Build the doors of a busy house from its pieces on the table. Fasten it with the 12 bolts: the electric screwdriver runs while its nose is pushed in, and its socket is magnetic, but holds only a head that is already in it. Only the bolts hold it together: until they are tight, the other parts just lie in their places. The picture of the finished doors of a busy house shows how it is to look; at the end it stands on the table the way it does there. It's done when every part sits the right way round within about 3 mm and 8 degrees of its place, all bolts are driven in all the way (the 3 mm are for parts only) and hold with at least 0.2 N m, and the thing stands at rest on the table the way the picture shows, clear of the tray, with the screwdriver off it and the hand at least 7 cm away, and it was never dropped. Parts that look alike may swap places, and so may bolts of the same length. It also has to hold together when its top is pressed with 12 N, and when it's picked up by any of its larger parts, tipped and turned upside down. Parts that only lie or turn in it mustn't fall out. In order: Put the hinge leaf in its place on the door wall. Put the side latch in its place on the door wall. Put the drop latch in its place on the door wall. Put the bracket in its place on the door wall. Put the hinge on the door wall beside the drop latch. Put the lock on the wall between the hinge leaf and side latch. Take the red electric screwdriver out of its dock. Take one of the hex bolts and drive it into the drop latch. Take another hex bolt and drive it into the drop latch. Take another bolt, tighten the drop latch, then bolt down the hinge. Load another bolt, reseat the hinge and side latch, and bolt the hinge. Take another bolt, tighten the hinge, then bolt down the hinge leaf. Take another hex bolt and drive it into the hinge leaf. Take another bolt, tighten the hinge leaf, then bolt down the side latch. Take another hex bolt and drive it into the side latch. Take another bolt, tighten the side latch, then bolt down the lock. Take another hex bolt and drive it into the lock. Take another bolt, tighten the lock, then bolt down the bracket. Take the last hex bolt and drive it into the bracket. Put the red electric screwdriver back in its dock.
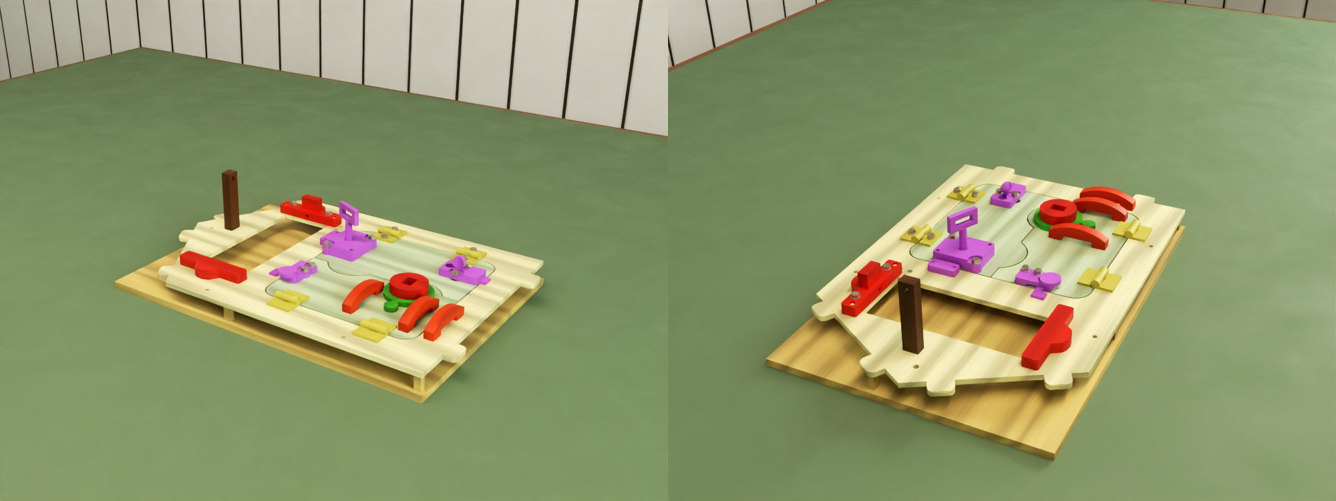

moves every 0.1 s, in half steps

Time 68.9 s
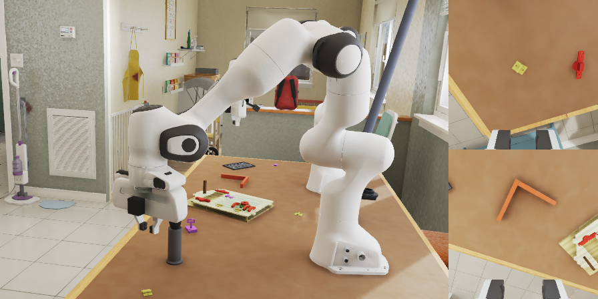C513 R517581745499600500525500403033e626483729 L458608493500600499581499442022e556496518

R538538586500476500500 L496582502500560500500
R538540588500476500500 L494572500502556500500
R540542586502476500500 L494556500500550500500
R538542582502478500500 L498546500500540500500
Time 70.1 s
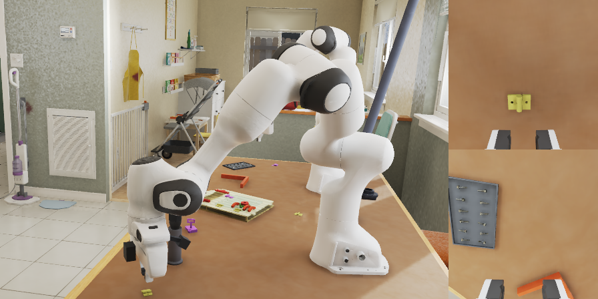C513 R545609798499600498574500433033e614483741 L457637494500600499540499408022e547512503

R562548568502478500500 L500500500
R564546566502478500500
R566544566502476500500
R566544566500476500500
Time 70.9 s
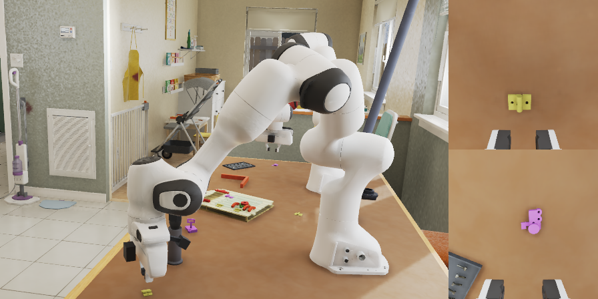C513 R571628824498600499593501463033e594490754 L457637494500600499540499408022e547512503

R528528532500488498500
R522526524
R512524512
R504524502
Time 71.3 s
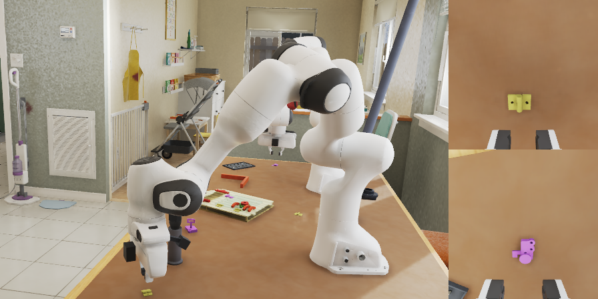C513 R576634829499600498595500468033e589494760 L457637494500600499540499408022e547512503

R500520498
R500514498
R498506500
R498502500
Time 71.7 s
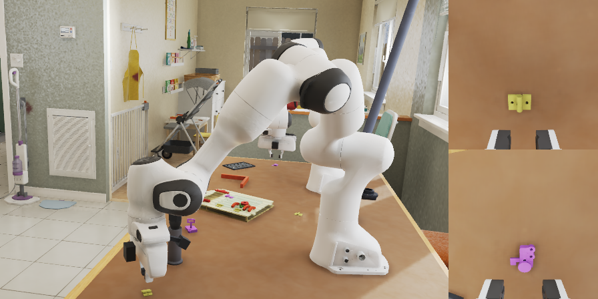C513 R576637829499600498595500468033e587496762 L457637494500600499540499408022e547512503

hold
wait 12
L500502500
L500512504
L502524506500500502494
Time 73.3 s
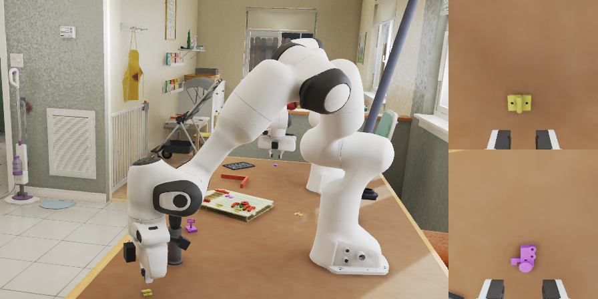C513 R576637829499600498595500468033e587496762 L457637494500600499540499408022e547512503

L502530506
L502528504
L500522504
L500516502
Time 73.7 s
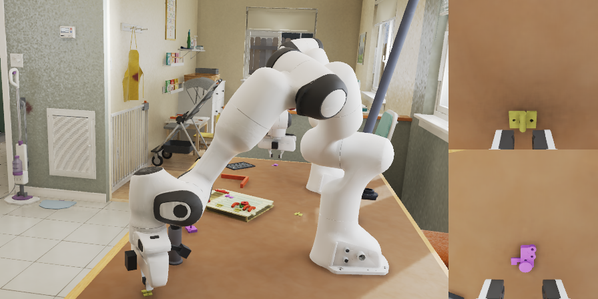C513 R576637829499600498595500468033e587496762 L457643495499600499540500408016e544515502

L500514500
L500510498
L500506500
L500504500
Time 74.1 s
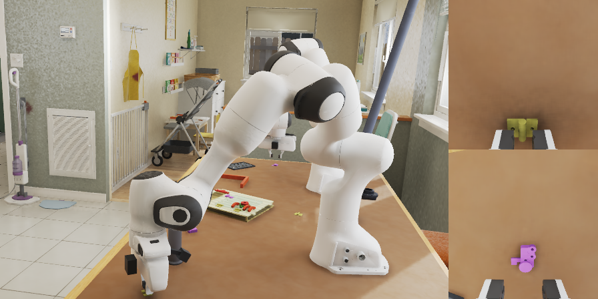C513 R576637829499600498595500468033e587496762 L457646495499600499540499408016e544517501

L500504500
L498504500
L498504502
hold
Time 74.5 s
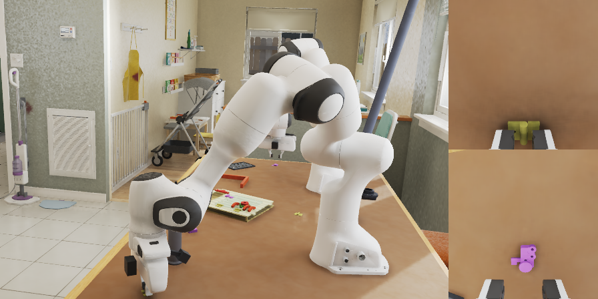C513 R576637829499600498595500468033e587496762 L457646495499600499540500408016e543517501

hold
L500500498500500500485
hold
hold
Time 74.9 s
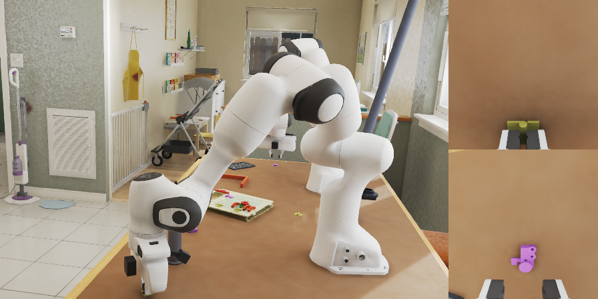C513 R576637829499600498595500468033e587496762 L457646495499600499540499408000e543517501

hold
L502508502502500500500
L498500500500500500500
hold
L500500500
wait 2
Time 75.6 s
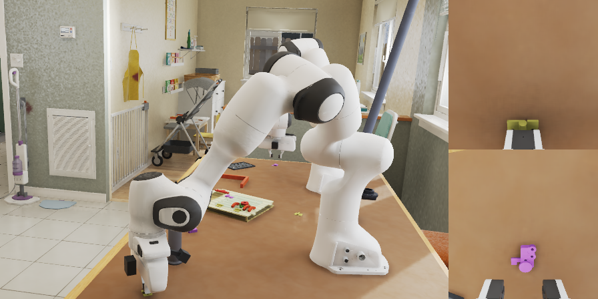C513 R576637829499600498595500468033e587496762 L457646495499600499540499408000e543517501

hold
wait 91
L500496500
L502490502
L502484500
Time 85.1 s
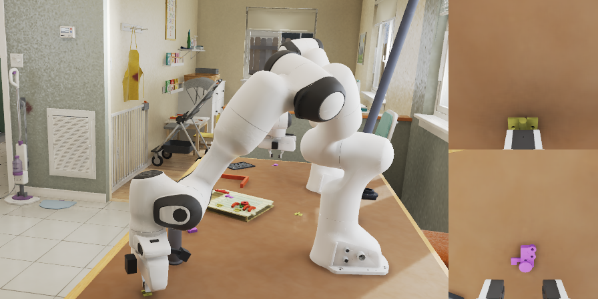C513 R576637829499600498595500468033e587496762 L457645495499600499540500408000e544516501

L500482500500498500536
L500480500500486500500
L500482500500472500500
L500484498500456500500
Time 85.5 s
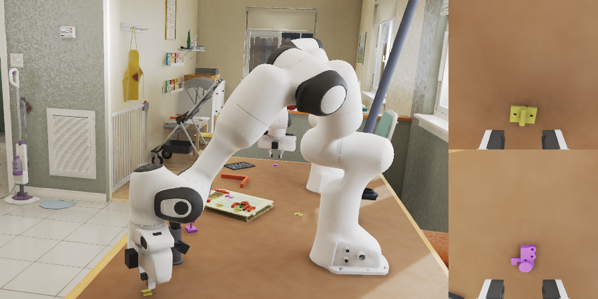C513 R576637829499600498595500468033e587496762 L457641495499600499553500415036e545514503

L498486498500444500500
L498486500500440500500
L498486502500440500500
L500486500500438500500
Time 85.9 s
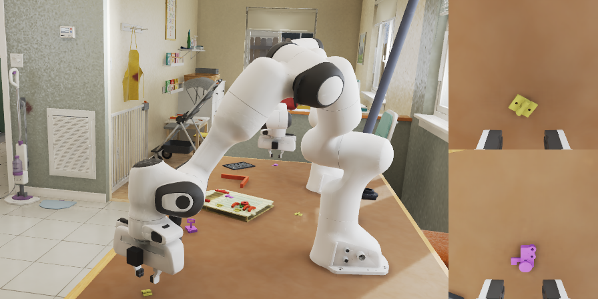C513 R576637829499600499595500468033e587496762 L457638495499600499585500448036e544510507

L500484500500440500500
L500484500500440500500
L500486502500440500500
L500488502500440500500
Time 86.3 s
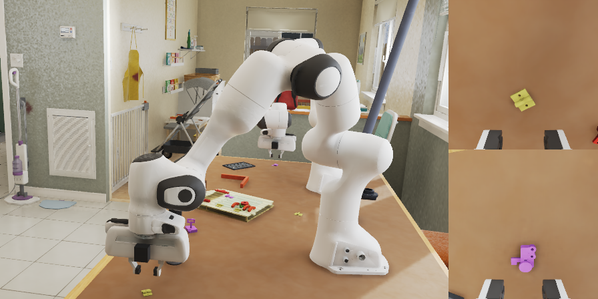C513 R576637829499600499595500468033e587496762 L457635495500600499600500493036e544507512

L500488500498442500500
L500490500498448500500
L500494500500454500500
L500498500500462500500
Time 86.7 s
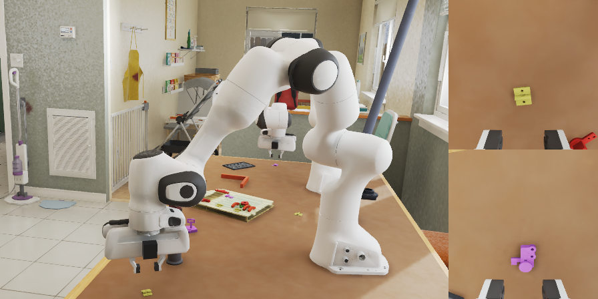C513 R576637829499600499595500468033e587496762 L457633495500600499596500528036e543505516

L500500500500474500500
L502510500500486500500
L502520500
L502522500
